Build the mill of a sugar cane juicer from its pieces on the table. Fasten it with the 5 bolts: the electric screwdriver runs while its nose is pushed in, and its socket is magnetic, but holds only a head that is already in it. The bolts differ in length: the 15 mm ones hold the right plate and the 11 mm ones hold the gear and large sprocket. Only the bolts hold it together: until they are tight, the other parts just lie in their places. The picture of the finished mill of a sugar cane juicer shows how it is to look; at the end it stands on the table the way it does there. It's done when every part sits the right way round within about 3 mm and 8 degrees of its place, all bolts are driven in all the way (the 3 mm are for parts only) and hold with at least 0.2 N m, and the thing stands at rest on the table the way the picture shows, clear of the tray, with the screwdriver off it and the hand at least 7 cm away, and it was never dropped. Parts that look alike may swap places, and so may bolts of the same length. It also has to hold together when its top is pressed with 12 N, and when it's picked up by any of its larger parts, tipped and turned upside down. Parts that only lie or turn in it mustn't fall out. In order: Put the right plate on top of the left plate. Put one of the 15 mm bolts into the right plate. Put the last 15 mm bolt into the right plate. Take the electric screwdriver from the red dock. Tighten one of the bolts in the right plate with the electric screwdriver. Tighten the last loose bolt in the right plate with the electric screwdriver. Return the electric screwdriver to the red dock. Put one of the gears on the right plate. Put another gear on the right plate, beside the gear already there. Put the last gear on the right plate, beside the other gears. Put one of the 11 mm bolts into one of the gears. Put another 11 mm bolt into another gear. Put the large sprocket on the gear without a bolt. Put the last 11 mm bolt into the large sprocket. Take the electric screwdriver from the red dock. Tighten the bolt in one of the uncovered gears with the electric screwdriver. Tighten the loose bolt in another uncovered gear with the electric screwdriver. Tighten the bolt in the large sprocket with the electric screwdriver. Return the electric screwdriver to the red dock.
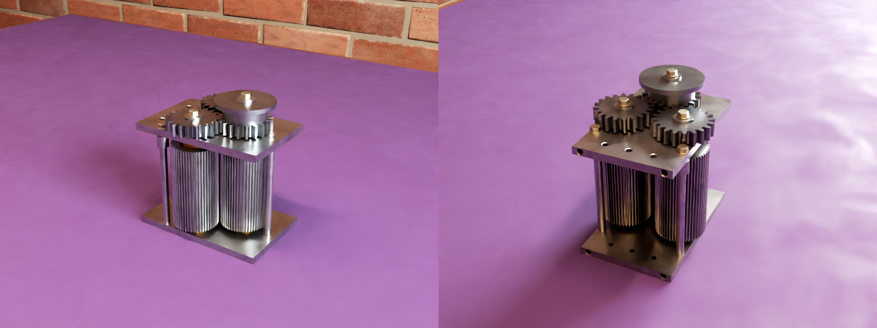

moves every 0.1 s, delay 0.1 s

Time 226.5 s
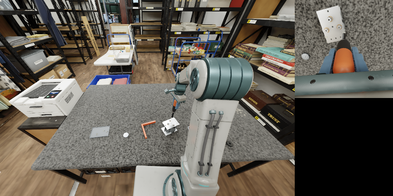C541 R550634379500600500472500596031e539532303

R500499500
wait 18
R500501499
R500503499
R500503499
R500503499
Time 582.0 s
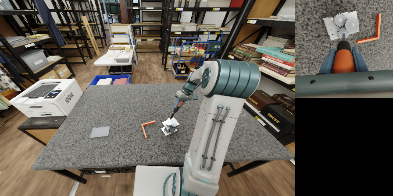C541 R554634378475596490408473473031e549535308

R500503499
R499504499
R499506500
hold
R498503500
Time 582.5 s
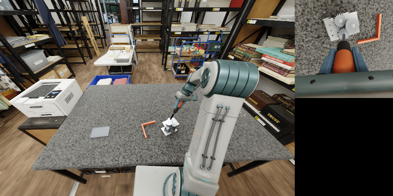C541 R554635378474596490408472473031e550536309

R499503500500500499500
R499504500
hold
hold
R499504499
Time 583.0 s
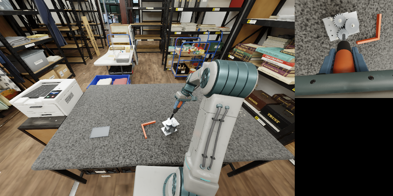C541 R554636378474596490408472473031e550536310

hold
hold
R499504500
R499505499
hold
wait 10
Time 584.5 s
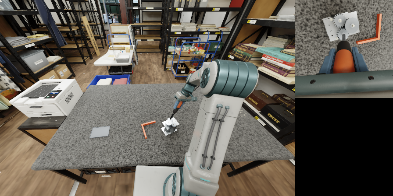C541 R554636378474596490408472473031e550536310

hold
R500504500
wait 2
R500499499
R500494499501500497500
R497493498502500495500
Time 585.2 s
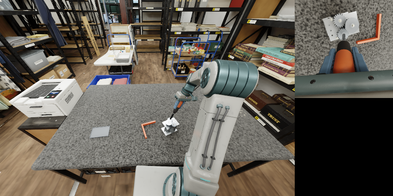C541 R554635377475596490408473473031e549535309

R493494496503500492500
R490493496503500491500
R489493496504500491500
R489493496504500491500
R490493496504500491500
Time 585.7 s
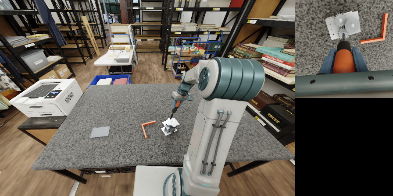C541 R550632376488599496405487472031e544532303

R491493497503500491500
R492494497503500493500
R495496498502500496500
hold
R500499500
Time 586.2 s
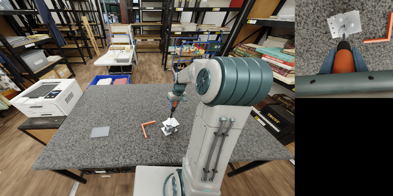C541 R546630374500600501404500472031e540529297

hold
hold
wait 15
R501500500499500501500
R504501502497500503500
R508502504495500506500
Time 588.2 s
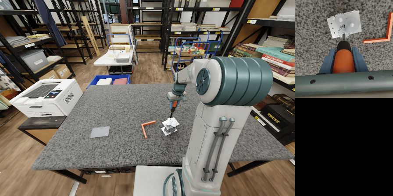C541 R546630374500600500404500472031e540530297

R510503507495500508500
R510504507494500509500
R510505507494500510500
R510505507495500509500
R509504505496500507500
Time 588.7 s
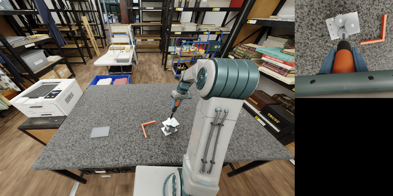C541 R551632378484598489406482473031e546535308

R506502503497500505500
hold
hold
hold
hold
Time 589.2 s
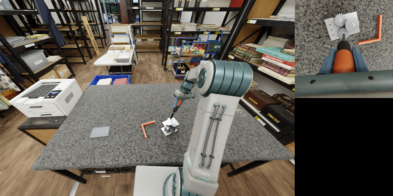C541 R553634379478597486407475473031e548536311

R500500500
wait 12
R500500500
R500501500
R500503499
R500503499
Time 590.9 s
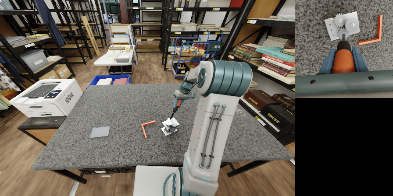C541 R553634379478597486407475473031e548536311

R499504499
R499504499
R498505499
R498506499
hold
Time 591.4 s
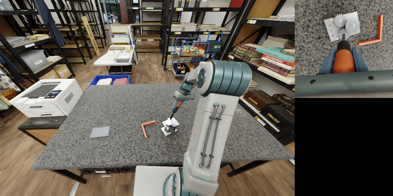C541 R553636379478597486407475473031e548537312

hold
hold
hold
R498505499
hold
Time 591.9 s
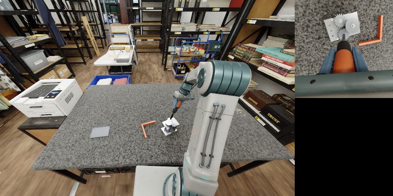C541 R553636379478597486407475473031e548537312

R499504500
hold
R499505499
hold
hold
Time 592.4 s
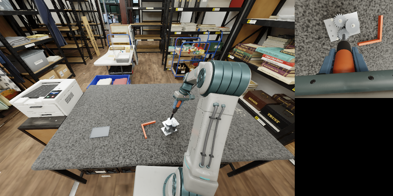C541 R553636379478597486407475473031e548537312

hold
hold
hold
hold
hold
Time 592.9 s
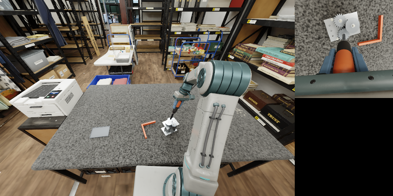C541 R553636379478597486407475473031e548537312

hold
Re505502501
hold
hold
hold
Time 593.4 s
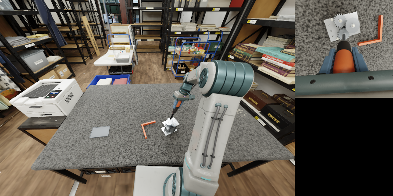C541 R553636379478597486407475473031e549537312

hold
hold
hold
R499503500
R500498500500500499500
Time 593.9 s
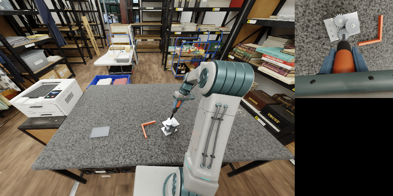C541 R553636379478597486407475473031e550537312

R499494499501500498500
R496494497503500496500
R493493495504500493500
R491492494505500492500
R490492494505500492500
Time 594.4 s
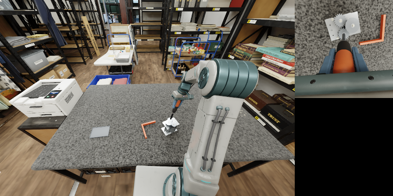C541 R551634377485598490405483473031e547535308

R491492494505500492500
R491492495504500492500
R492494495504500493500
R493496496504499495500
R496497497
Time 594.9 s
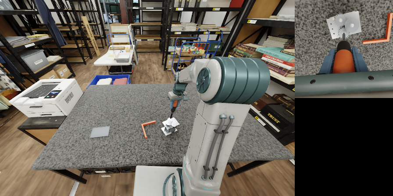C541 R546630375499600498404498472031e541530299

R498498499501500499500
hold
hold
hold
hold
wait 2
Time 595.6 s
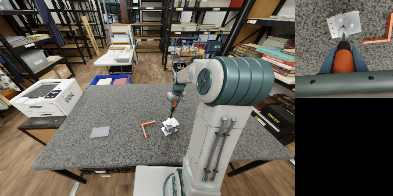C541 R546630374500600500404500471031e540529297

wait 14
R500501500
R501504500
R501506499
R501506500
R500506500
R500506500
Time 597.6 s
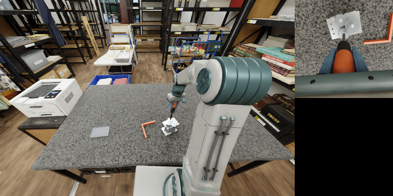C541 R546633374500600500404500471031e541530298

R500507500
R500506500
R500507500
hold
hold
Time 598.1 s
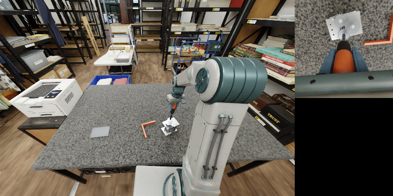C541 R546635374500600500404500471031e541530300

R500504500
R500505500
hold
R500505500
hold
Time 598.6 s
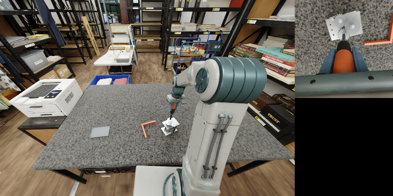C541 R546635374500600500404500471031e541530300

R500505500
R500506500
hold
hold
hold
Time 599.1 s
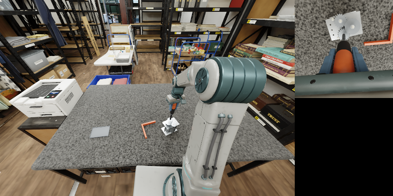C541 R546635375500600500404500471031e541530300

hold
hold
hold
hold
R500506500
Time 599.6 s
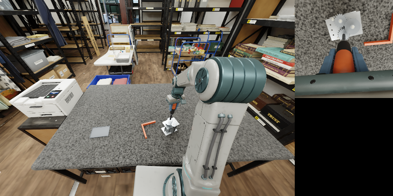C541 R546636374500600500404500471031e541531300

hold
hold
hold
hold
hold
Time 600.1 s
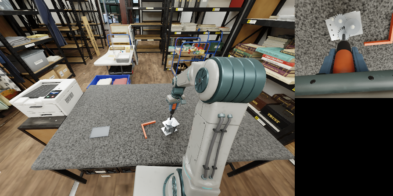C541 R546636374500600500404500471031e541531300

hold
hold
R500506500
hold
hold
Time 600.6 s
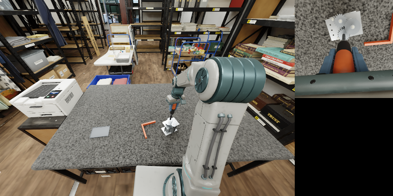C541 R546636374500600500404500471031e541531300

hold
hold
hold
hold
hold
hold
hold
hold
hold
hold
hold
R500506500
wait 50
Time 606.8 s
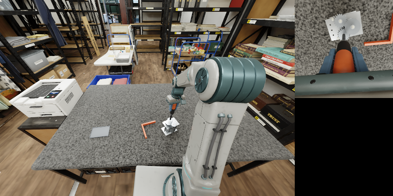C541 R546636374500600500404500471031e541531300

hold
hold
hold
R500501501
R501493501
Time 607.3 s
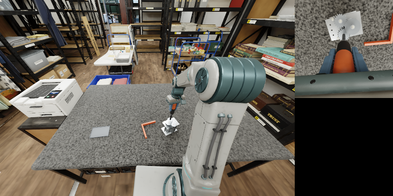C541 R546636374500600500404500471031e541531300

R501484501
R501478500
R498478495
R495485491
R491494485499500500500
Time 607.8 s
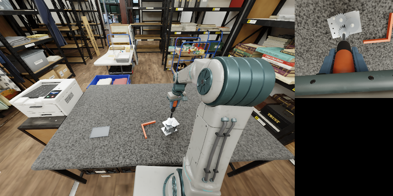C541 R546629374500600500404501471031e540529296

R488498481
R489502482
R493504488
R497504495
hold
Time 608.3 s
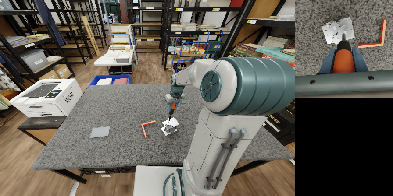C541 R541628366501600500404500471031e539527290

hold
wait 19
R500499499
hold
R500500499
R499501499
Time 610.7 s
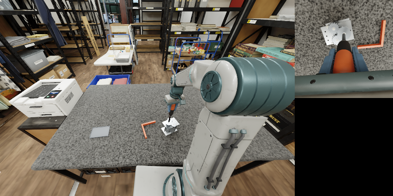C541 R541629366500600499404500471031e539527289

R499501499
R499502499
R500504500
R500506500
R501507500
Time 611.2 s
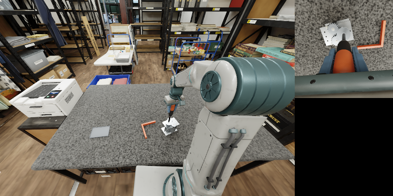C541 R540630366500600499404500471031e539527290

hold
hold
R500504499
R500505499
R500505499
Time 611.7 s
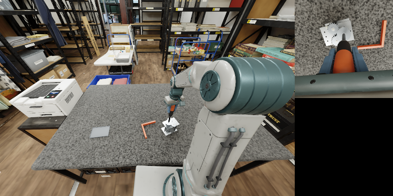C541 R541631366501600500404501471031e539527290

hold
R500505500
hold
R500505500
R500505499
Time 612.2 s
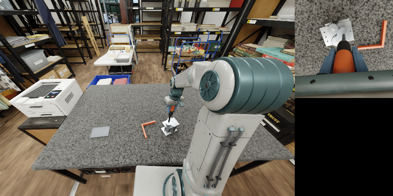C541 R541632366501600500404500471031e539527291

hold
R500505499
R500505500
R500506500
hold
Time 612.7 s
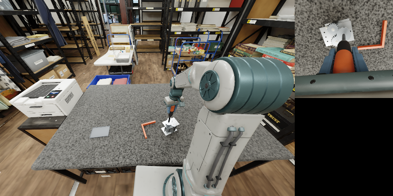C541 R541632366501600500404501471031e539527291

hold
hold
hold
hold
hold
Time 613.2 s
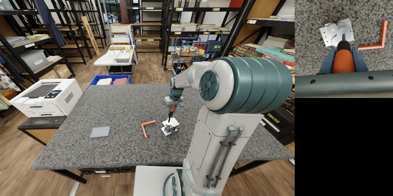C541 R541632366501600500404500471031e539527291

R500506499
hold
hold
hold
hold
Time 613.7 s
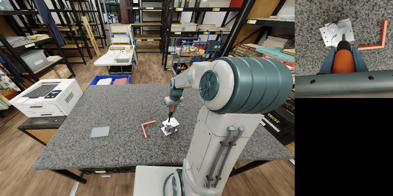C541 R541632366501600500404501471031e539527291

hold
R500506500
hold
hold
hold
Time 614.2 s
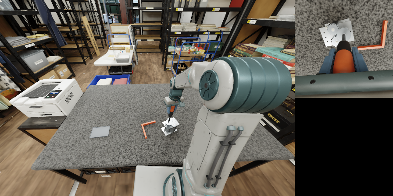C541 R541633366501600500404500471031e539528291

hold
hold
hold
R500506499
hold
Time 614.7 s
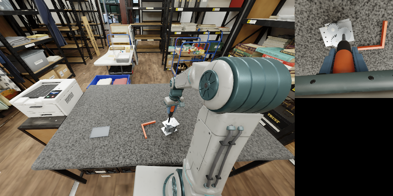C541 R541633366501600500404500471031e539528291

hold
R500506500
hold
hold
hold
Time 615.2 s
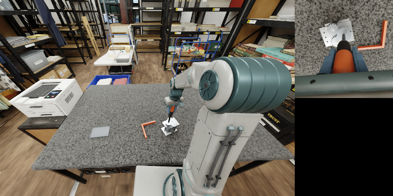C541 R541633366501600500404500471031e539528291

hold
hold
hold
hold
hold
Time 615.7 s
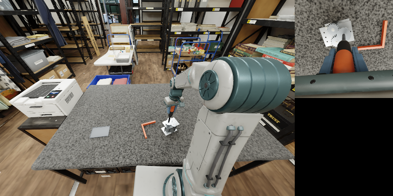C541 R541633366501600500404500471031e539528291

hold
hold
hold
hold
hold
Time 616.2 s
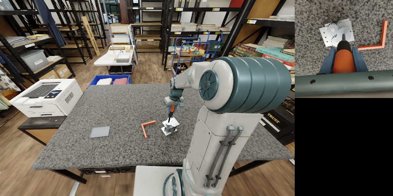C541 R541633366501600500404500471031e539528291

hold
hold
hold
hold
hold
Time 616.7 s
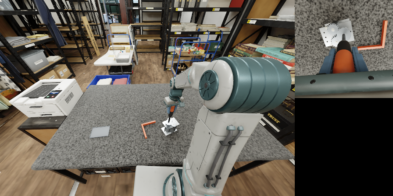C541 R541633366501600500404500471031e539528291

hold
hold
hold
hold
hold
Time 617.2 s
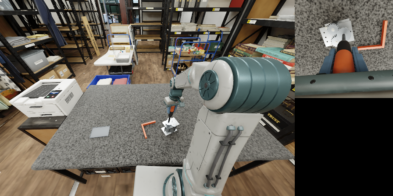C541 R541633366501600500404500471031e539528291

hold
hold
hold
hold
hold
